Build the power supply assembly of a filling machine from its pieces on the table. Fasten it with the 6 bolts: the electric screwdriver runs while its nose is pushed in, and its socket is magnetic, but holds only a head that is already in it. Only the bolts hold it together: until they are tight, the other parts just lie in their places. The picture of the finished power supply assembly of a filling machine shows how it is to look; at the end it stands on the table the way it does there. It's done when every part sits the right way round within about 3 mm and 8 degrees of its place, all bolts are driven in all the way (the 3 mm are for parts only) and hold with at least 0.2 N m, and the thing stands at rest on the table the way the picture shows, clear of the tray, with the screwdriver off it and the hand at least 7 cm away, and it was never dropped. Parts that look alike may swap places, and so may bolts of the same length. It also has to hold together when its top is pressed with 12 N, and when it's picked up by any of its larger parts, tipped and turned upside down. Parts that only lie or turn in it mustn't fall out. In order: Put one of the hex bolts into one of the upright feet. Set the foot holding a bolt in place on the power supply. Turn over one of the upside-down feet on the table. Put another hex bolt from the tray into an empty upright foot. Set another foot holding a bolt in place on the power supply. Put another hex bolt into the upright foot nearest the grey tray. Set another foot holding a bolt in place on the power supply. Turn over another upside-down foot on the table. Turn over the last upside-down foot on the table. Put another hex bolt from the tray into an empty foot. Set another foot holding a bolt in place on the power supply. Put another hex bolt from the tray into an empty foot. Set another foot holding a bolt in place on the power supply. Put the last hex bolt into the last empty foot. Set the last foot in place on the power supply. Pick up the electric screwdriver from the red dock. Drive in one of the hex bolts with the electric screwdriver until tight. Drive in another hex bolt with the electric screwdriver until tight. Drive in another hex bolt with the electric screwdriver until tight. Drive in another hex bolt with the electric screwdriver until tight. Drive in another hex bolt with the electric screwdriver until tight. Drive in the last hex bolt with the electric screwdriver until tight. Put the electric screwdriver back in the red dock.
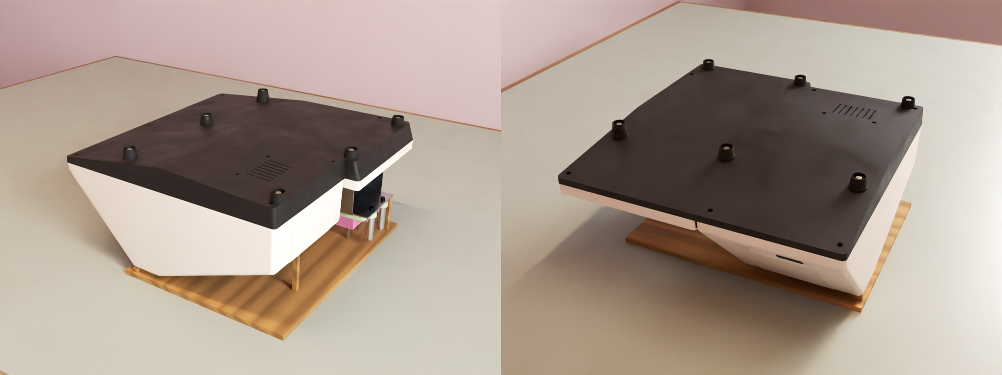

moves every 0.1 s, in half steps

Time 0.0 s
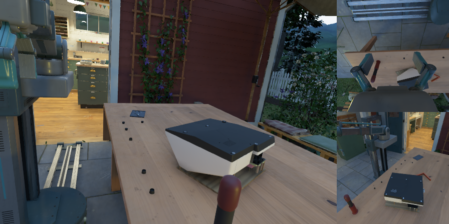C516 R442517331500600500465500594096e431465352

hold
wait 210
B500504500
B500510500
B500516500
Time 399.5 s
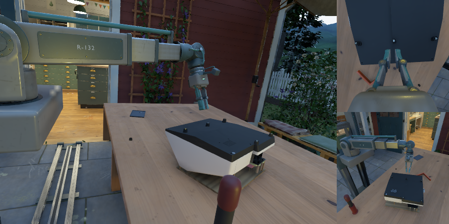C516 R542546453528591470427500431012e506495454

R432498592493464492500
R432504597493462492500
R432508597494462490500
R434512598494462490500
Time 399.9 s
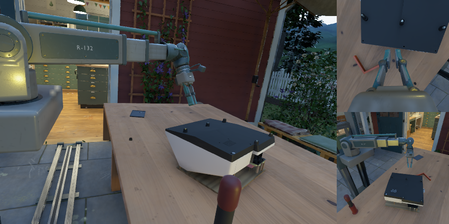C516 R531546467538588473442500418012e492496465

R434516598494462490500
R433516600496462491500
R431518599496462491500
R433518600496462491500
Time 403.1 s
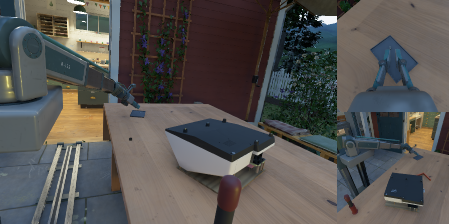C516 R455587579547558566581500442012e424546518

R493518508503494499500
hold
hold
hold
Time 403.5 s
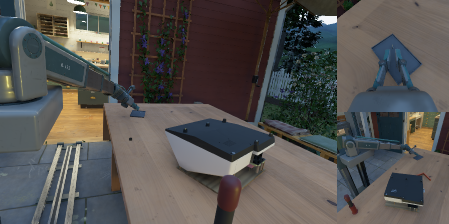C516 R454589580546557568583500444012e424549518

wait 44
R505504507
R512510516
R517516526500502500500
R520520533
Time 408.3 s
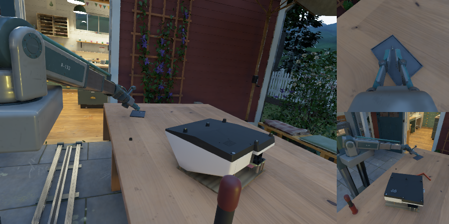C516 R455590582546557568583500444012e425550520

R519520534
R519520532500502500500
R515518525
R512516519500502500500
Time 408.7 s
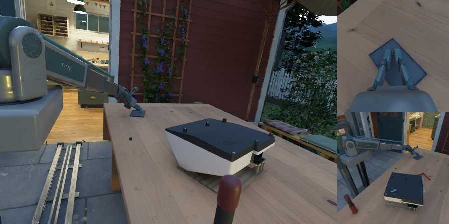C516 R458593586547557568582500443012e428553525

R507512511
R505510507
hold
hold
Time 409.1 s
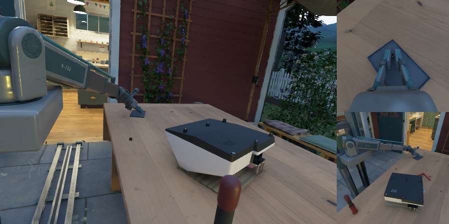C516 R459595588547557567582500442012e428554527

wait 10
R500502500
hold
R500504500
hold
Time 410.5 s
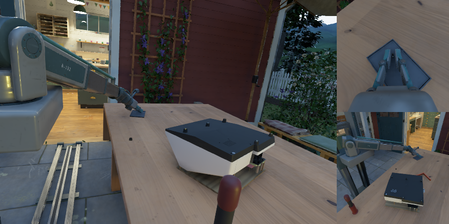C516 R459595588547557567582500442012e428555527

hold
R500502500
R500502500
hold
R500502500
R500504500500500500489
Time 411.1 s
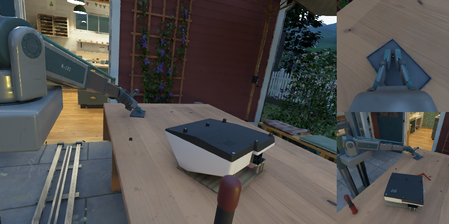C516 R459596588547557567582500442012e428555527

hold
hold
hold
hold
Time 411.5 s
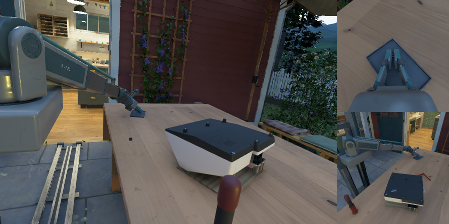C516 R459596588547557567582500442006e428555527

hold
hold
R500504500
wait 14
R500502500
R499492502
R500478500497502501500
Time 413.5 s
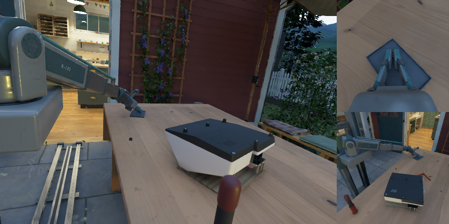C516 R459595588547557567582500442006e428555527

R501460494494506503500
R502448480490514508500
R503444460486520513500
R506444439482526515500
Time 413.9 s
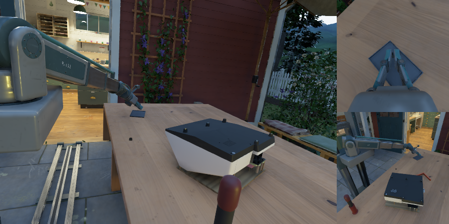C516 R460588585549563560577501436006e428547527

R506452418481530517500
R507458405480532518500
R509466397479534520500
R509470394480534523500
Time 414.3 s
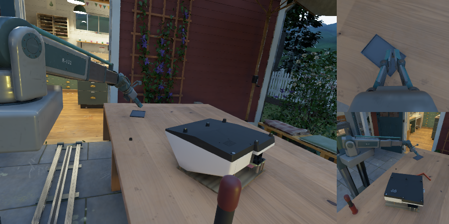C516 R461581570551573544565500424006e427535522

R510476392481534524500
R509478394481534524500
R509482394483534525500
R510484395483534525500
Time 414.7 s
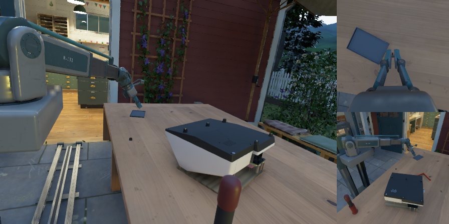C516 R462578555548582530552501415006e430527514

R509486394485534526500
R507488393487534527500
R508490391488534528500
R508492391488534528500
